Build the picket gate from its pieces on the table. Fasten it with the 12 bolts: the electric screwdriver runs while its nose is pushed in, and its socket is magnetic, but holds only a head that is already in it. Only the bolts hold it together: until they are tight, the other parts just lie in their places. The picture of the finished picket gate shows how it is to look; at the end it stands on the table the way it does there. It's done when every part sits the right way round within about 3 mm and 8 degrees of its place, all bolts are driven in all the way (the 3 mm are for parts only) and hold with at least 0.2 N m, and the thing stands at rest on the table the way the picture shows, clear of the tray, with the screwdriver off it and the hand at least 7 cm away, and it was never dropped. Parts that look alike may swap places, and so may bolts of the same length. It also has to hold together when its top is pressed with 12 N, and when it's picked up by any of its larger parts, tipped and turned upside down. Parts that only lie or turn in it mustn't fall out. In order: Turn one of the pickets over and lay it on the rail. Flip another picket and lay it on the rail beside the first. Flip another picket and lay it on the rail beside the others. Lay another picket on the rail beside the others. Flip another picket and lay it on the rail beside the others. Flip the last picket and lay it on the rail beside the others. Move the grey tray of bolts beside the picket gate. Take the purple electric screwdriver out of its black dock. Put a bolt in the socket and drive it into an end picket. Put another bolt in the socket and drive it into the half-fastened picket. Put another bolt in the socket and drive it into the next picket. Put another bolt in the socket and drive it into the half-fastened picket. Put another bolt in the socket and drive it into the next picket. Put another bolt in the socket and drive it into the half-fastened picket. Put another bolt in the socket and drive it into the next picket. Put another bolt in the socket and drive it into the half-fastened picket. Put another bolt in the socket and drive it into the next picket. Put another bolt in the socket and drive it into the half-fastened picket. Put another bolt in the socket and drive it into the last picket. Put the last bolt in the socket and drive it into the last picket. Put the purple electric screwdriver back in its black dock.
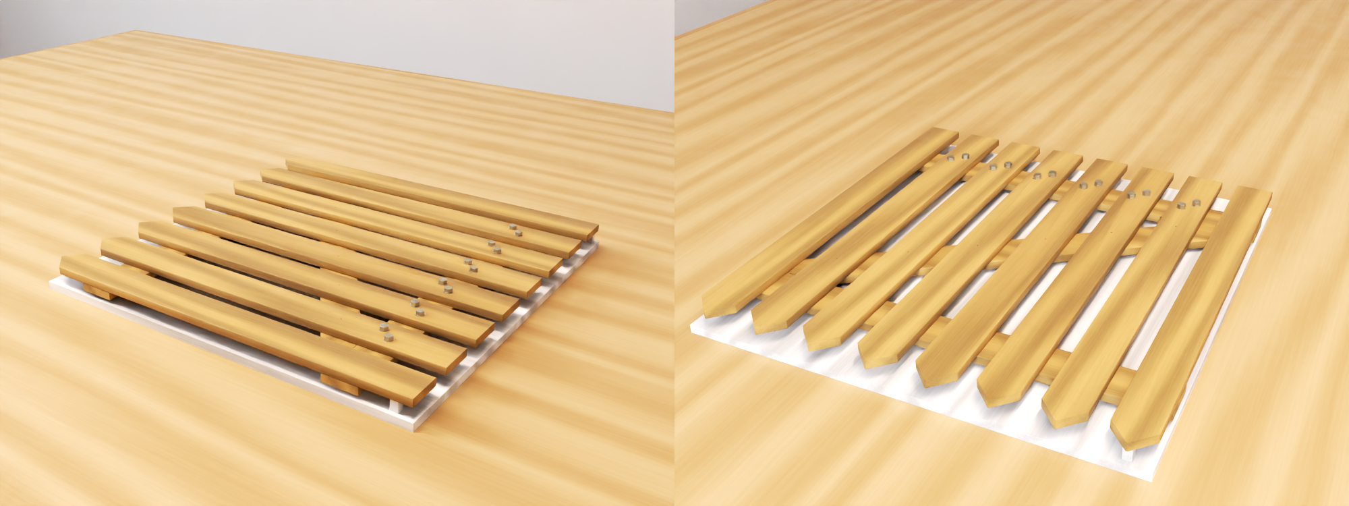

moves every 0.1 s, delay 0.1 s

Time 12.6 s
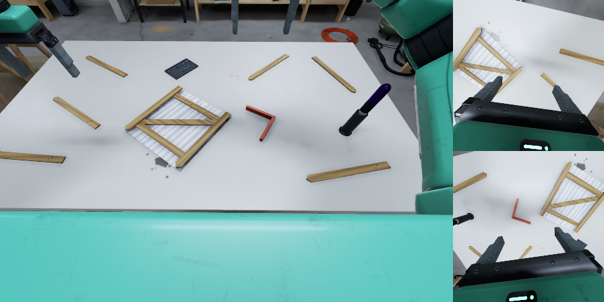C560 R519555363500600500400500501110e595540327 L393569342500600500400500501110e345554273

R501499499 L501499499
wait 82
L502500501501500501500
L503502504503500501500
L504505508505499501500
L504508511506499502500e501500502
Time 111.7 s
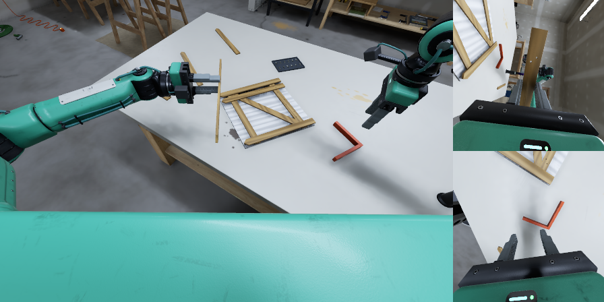C560 R598596331500600500551500586050e658552266 L494586356600500500500400500027e365582295

B509535416
B509537414
B510537413
B510537412
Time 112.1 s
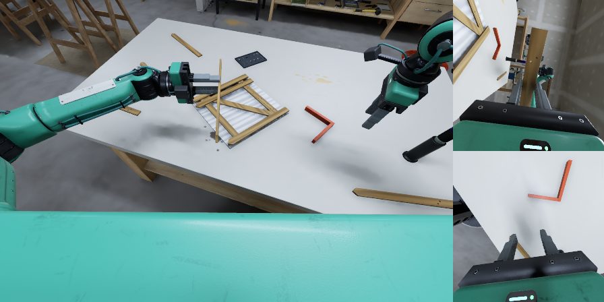C560 R598596331500600500551500586050e658552261 L494586356600500500500400500027e365582299

B510537411
B509537411
B509537412
R499499498 B510536414
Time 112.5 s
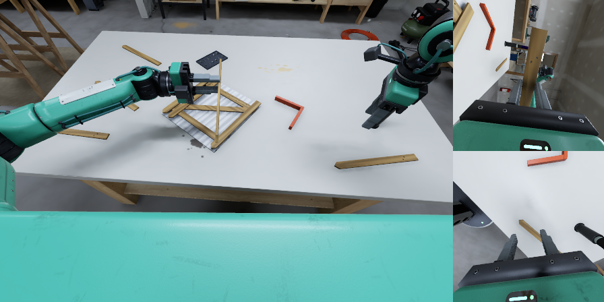C560 R598596331500600500551500586050e658552266 L494586356600500500500400500027e365582295

B510536415
B509535417
B508534419
B508533422
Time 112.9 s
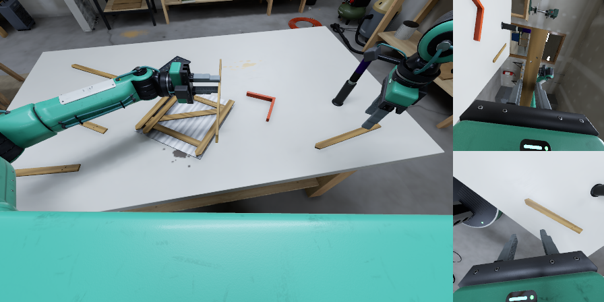C560 R598596331500600499551500586050e658552265 L494587356600500500500400500027e365582295

B508532426
B507530430
B507528434
B506525439
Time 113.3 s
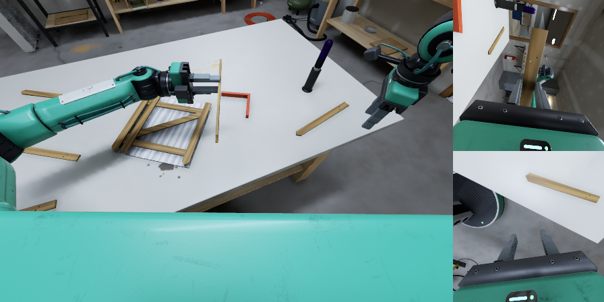C560 R598596331500600500551500586050e659552264 L494587356600500500500400500027e365582296

B506524444
B505522449
B504520454
B503516460
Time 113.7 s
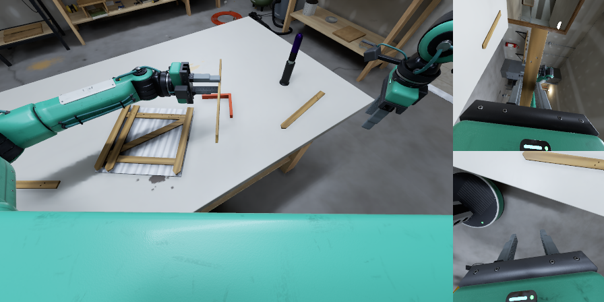C560 R598596331500600500551500586050e658552261 L494586356600500500500400500027e365582299

B503514466
B503512472
B502509479
L499499499 B501506486
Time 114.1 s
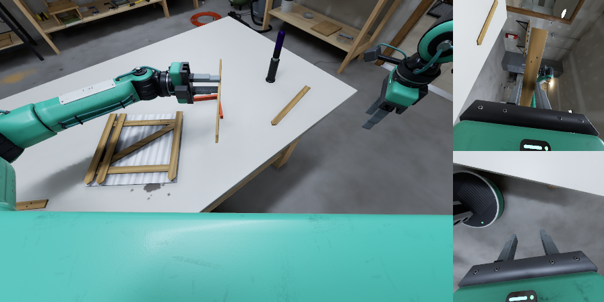C560 R598596331500600500551500586050e658552262 L494586356600500500500400500027e365582298

B501504492
hold
hold
hold
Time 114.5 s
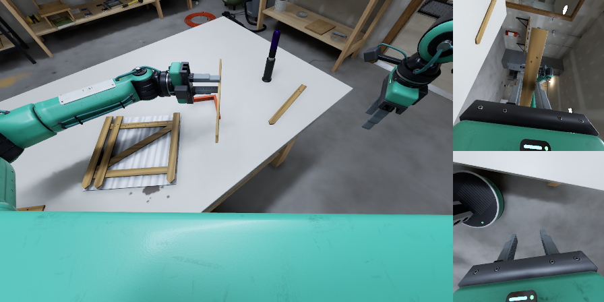C560 R598596330500600500551500586050e658552261 L494586356600500500500400500027e366582299

hold
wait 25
L495501498
L489504498
L477509497
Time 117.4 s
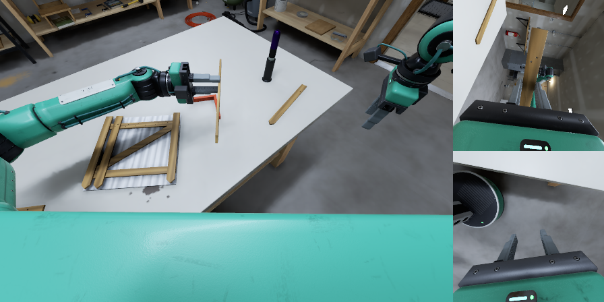C560 R598596330500600500551500586050e658552261 L494587355600500500500400500027e365582299

L465513496499500500500
L456518495498500501500
L452520494499500502500
L449522495499500507500
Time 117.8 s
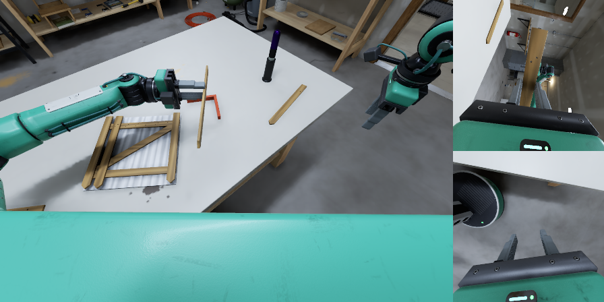C560 R598596330500600500551500586050e658552261 L481592354600501500501400501027e359582290

L447524496499500513500
L447526496499500520500
L447528496498500525500
L447529496498500527500e487470485
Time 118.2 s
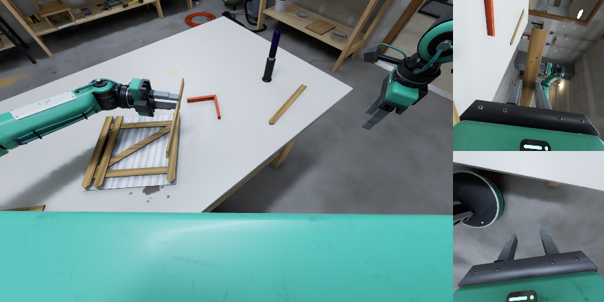C560 R598596331500600500551500586050e658552261 L459603353598518500518402503027e350575279

L446530495499500528500
L448527496499500530500
L450524497499500532500
L454522496500500534500
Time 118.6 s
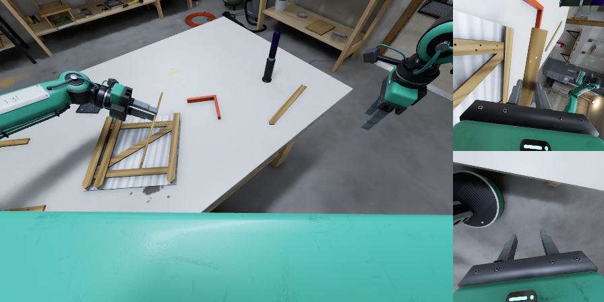C560 R598597331500600500551500586050e658552261 L437615351583555500555417505027e345565273

L458521495500499535500
L459519495500499536500
L459517497500499536500
L462517498500500534500
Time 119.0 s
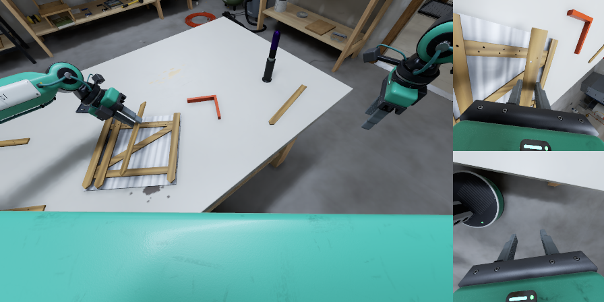C560 R598597331500600500551500586050e658552261 L418625349547588500588453507027e344559271

L466517499500500530500e506493515
L475516499500500523500
L484515499500500515500
L493513499500500508500
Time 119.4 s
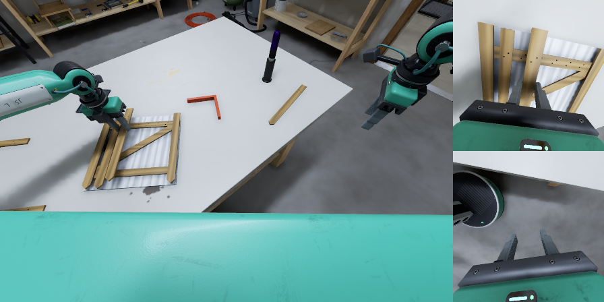C560 R598597331500600500551500586050e658552261 L403632349507600500599493507026e346557275

L498509500
L500505500
hold
hold
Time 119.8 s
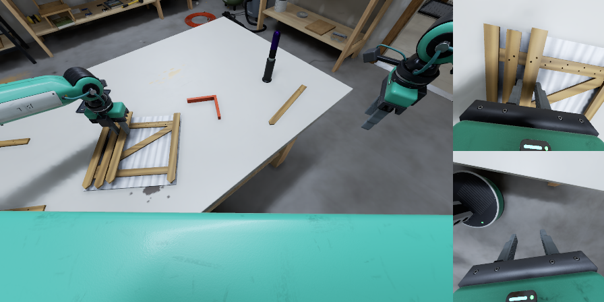C560 R598597331500600500551500586050e658552261 L402636349500600500600500508026e347558277

hold
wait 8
L500500498
L500501498
L499503497
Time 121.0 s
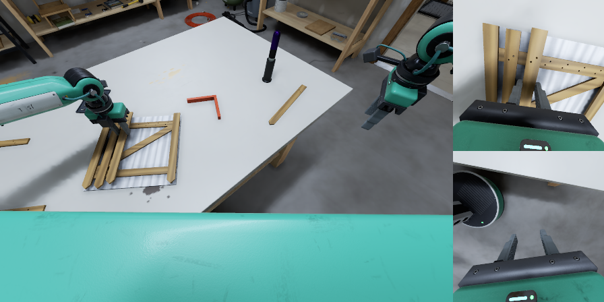C560 R598597331500600500551500586050e658552261 L402637349500600500600500507026e347558277

L498504496
L498505495
L498506496
L499506498
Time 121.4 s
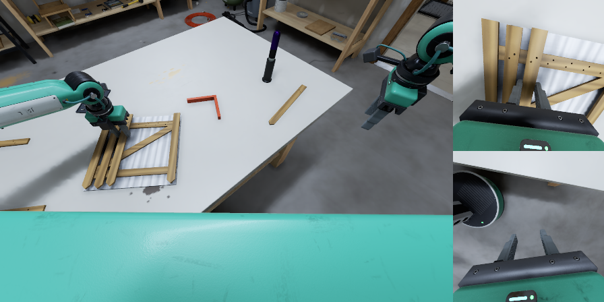C560 R598597331500600500551500586050e658552261 L401639348500600500600500507026e346558277

L499504499
L500502499
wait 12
L499501499
L498500499
L498499500
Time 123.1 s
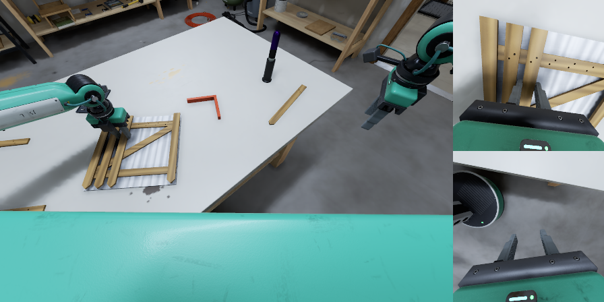C560 R598597331500600500551500586050e658552261 L401640348500600500600500507026e346559276

hold
L500499500500500501503
L500499499
hold
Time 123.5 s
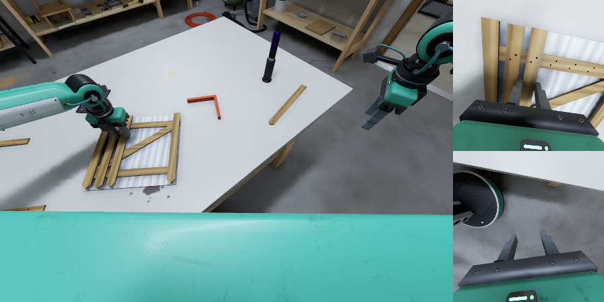C560 R598597331500600500551500586050e658552261 L400640348500600500600500508026e346559276

hold
hold
L500498499
L500496499
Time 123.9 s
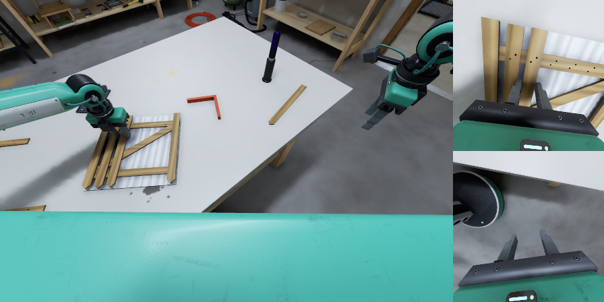C560 R598597331500600500551500586050e658552261 L400640348499600500600500507029e346559277

L500493499
L500490500
L500487500
L500486499
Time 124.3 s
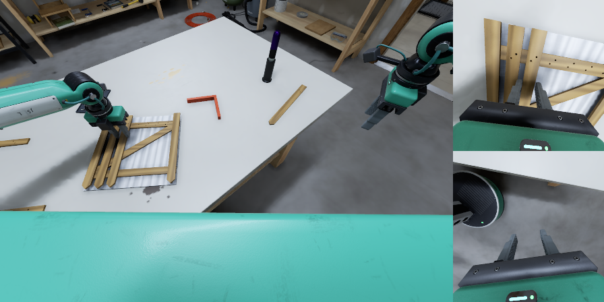C560 R598597331500600500551500586050e658552261 L400638348500600500600500508029e346558276

L500489499
L500492499
hold
hold
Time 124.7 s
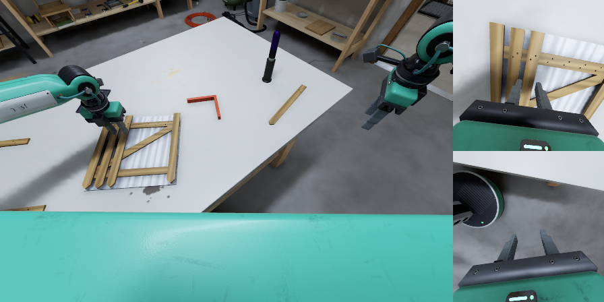C560 R598597331500600500551500586050e658552261 L400634348499600500600500507029e346557275

hold
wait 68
R498502504500503500500 L500496498501503500500
R496505510500508500500 L500492496501507500521
R492509521500515500500 L501485494500513500500
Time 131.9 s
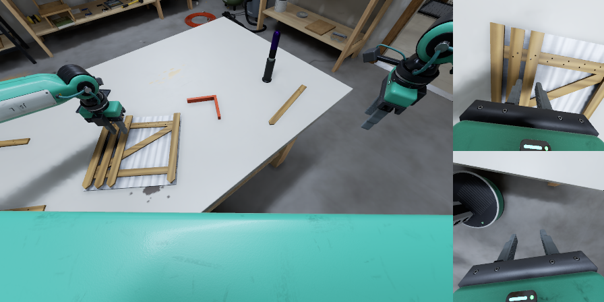C560 R597597331500600500552500585050e658553262 L400633347499600501600500506029e345557275

R489514531500522500500 L501478491500519500500
R486519539500527500500 L501471487500525499500
R485521544501531500500 L501467485500529500500e495490488
R484522547501533500500 L502464483500531500500
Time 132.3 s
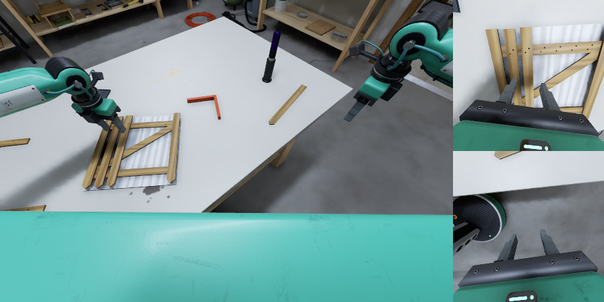C560 R593603343500600499574501567050e654554274 L401625344500600501598500480050e344555271

R484522547501534500500 L503464483499531500500
R484523546501534500500 L502464483499531500500
R483521547501534499500 L503463484500531500500
R482521547501533499500 L502467485500528500500
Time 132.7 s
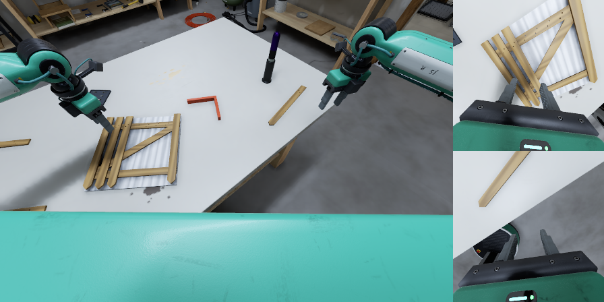C560 R586614363500600499597500524050e644558290 L402611337500600501579500439050e342553265

R482521547501533500500 L502473488499524500500
R483520546501533500500 L502481492499517500500
R483520545501533500500 L502487494500510500500
R484518543501531500500e462508532 L500493496500505500500
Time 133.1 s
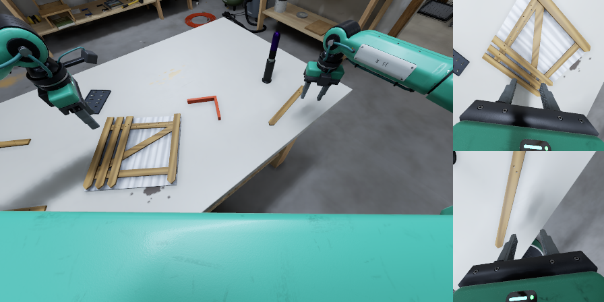C560 R579623383500600498597500476050e630563306 L402599333500600501553500415050e341551262

R485517538501527500500 L500497498e501498501
R489512528501520499500
R494507517501513500500
R498504507501507500500
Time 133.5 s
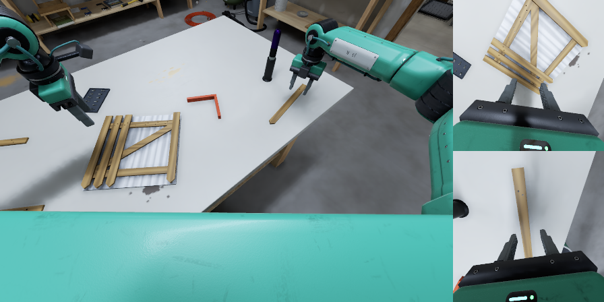C560 R573629399500600498581499441050e616564317 L403596332500600501549500413050e341548261

R500500502501502500500
hold
R501499499
hold
hold
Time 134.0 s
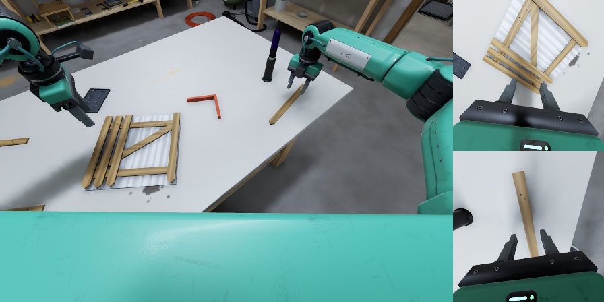C560 R572630401500600499577500437050e614564318 L403596332500600500550500413050e341548262

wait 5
R500503498
R499507497
R499514495
R498520494
R498523493
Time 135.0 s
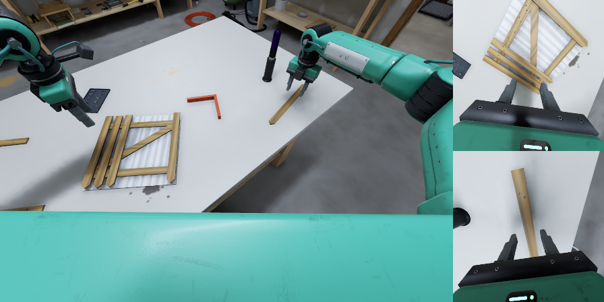C560 R572633400500600499578500437050e614566318 L403596332500600500550500413050e341548262

R498521494
R499517496
R500511498
R500506499
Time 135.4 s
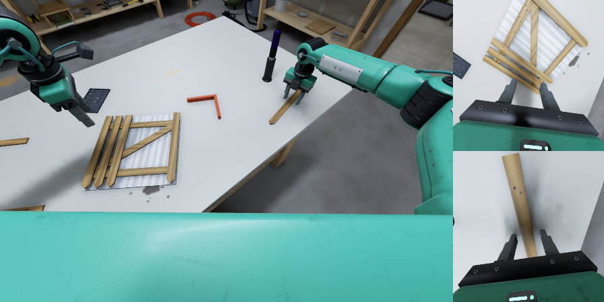C560 R571642398500600499577499437050e614570317 L403596332500600500550500413050e341548262

hold
hold
hold
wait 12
R500501499500500500482
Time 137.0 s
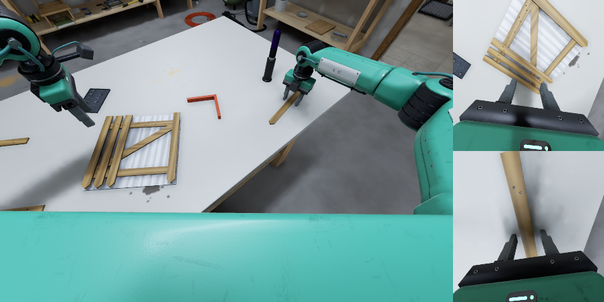C560 R571644398500600500577500437050e614571317 L403596332500600500550500413050e341548262

hold
R501500499
hold
R501500499500500500496
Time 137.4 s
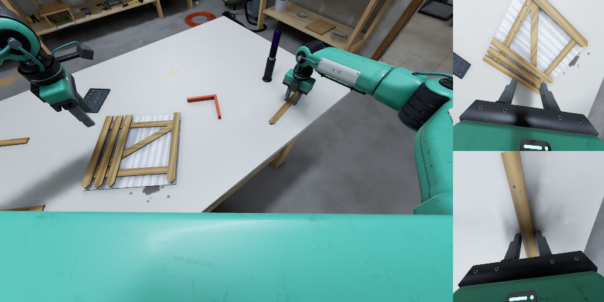C560 R571644398500600500577500437032e614571317 L403596332500600500550500413050e341548262

hold
R501499499500500500496
hold
hold
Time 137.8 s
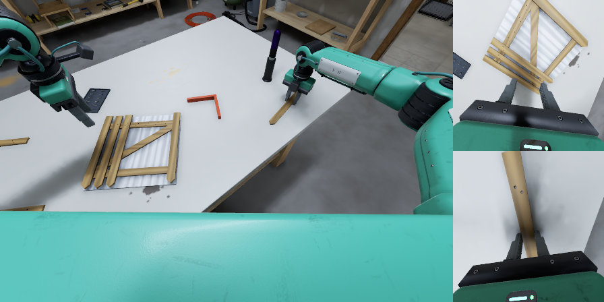C560 R571644398500600500578500437027e614571317 L403596332500600500550500413050e341548262

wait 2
R501497499 L504499500500499498500
R500495499500500500493 L510498501500496495500
R500490500 L519497504499492489500
R500484500 L529496507498489482500
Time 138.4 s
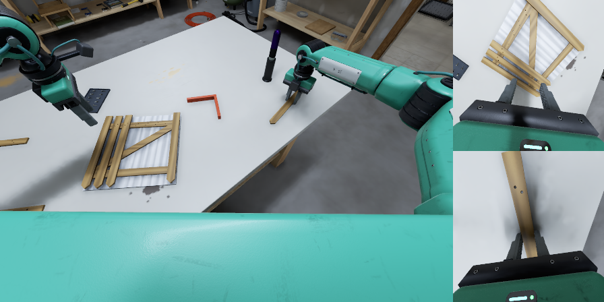C560 R571643398500600500577500437026e614570317 L405596332505600500553498415050e341548262

R496476497500497503500 L537496510497485477500
R489471491500494508500 L544496512496483474500
R480469482501490515500 L547495514493482471500
R471470473502486521500 L547493515491483470500
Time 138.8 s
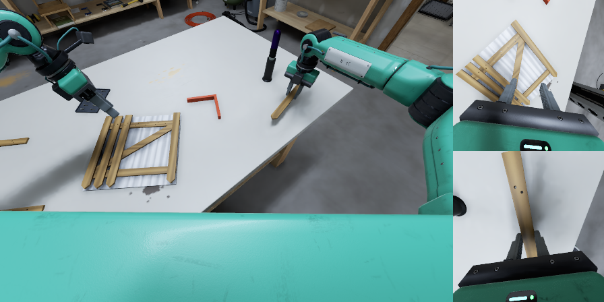C560 R568633396492600500581506441026e617567316 L421595337538592500565473429050e342550264

R463471468504484526500 L546491515490484471500e504505513
R458470466505483529500 L545491515488485471500
R456469465507484530500 L545492516486486471500
R454469464508486531500 L544494516485487471500
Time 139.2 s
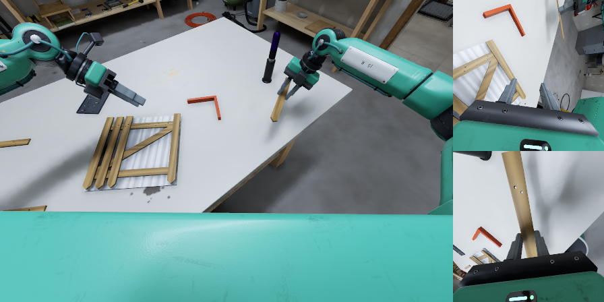C560 R552622383457590500584540463026e627570308 L440593344573569499560436451050e343554269

R454468464509488531500 L544493515484489471500
R456469464509490531500 L543492514483490471500e511521523
R457469465509492531500e509530481 L542492513483493471500
R458468465509493532500 L541491513483495472500
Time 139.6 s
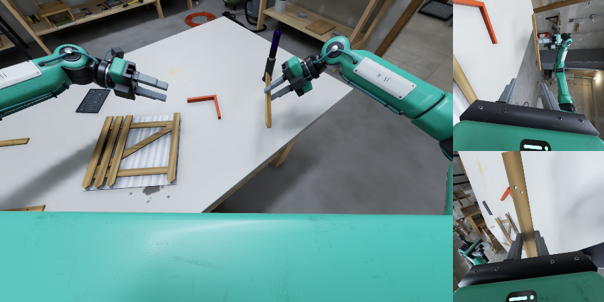C560 R533607369423564501563576483026e634577298 L458588351594534499533408478050e347559278

R458465465508495532500 L543492511485496476500
R457468464507497531500 L546495508488498482500
R459470467506499529500 L548496505493499489500
R462473471504499526500 L548497502497499494500
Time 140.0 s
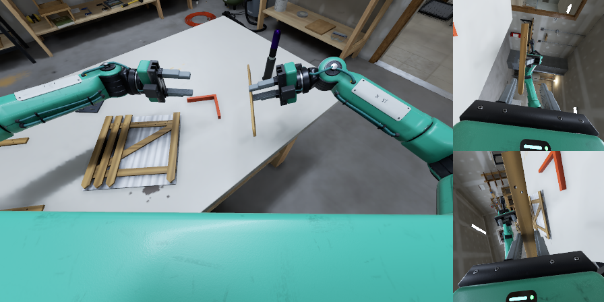C560 R515594354403525500525597496026e635591291 L476586355600503499503400498050e355571289

R467479478503500519500 L547498498
R472487486502500512500 L544500497
R480493493501500507500 L535500497500500500500
R487497497 L525499498
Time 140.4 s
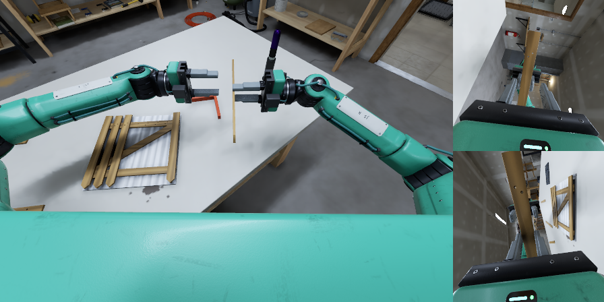C560 R502587347400502500502600500026e629603289 L495586355600500500500400500050e364577299

R493498498 L515499498
L508499498
L503499499
hold
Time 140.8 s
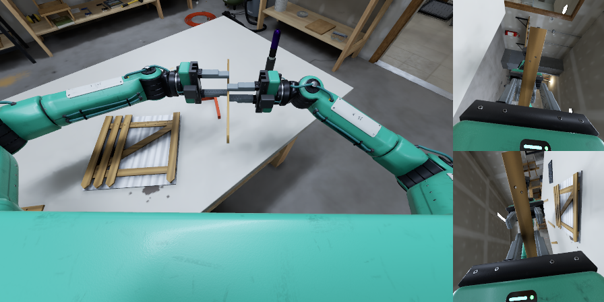C560 R499586346400500500500600500026e626605291 L501586355600500500500400500050e369578303

hold
L500499499
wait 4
L500499499500500500492
L499500500
L499501500500500500474
hold
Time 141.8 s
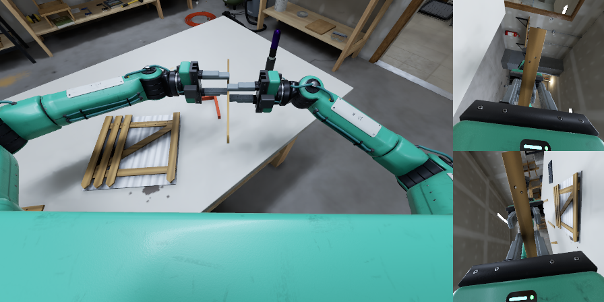C560 R499586346400500500500600500026e626605291 L501586355600500500500400500042e369578304

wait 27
R500500499500500500524
hold
hold
R500499499
hold
